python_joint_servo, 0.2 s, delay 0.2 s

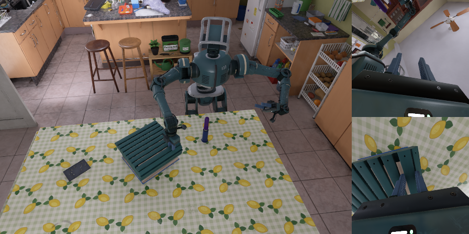R joints 108 38 -122 58 -67 80 -109, 588 -355 183, 0 0 -100, 84 55 0, 25. L joints 49 77 -70 100 19 73 11, 404 241 294, 7 -92 39, 61 35 71, 46. Torso joints 351. Base. Camera 1466 -404 1283, -72 6 -70, 11 99 -2
right.servo_j([1.884, 0.667, -2.137, 1.013, -1.166, 1.403, -1.909])
right.gripper.move(0.025)
left.servo_j([0.851, 1.340, -1.224, 1.742, 0.338, 1.282, 0.185])
left.gripper.move(0.046)
torso.move(0.351)
base.move(0.000, 0.000, 0.000)

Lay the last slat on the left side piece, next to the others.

right.servo_j([1.882, 0.670, -2.136, 1.019, -1.171, 1.398, -1.904])
right.gripper.move(0.000)
left.servo_j([0.851, 1.341, -1.224, 1.743, 0.338, 1.282, 0.184])
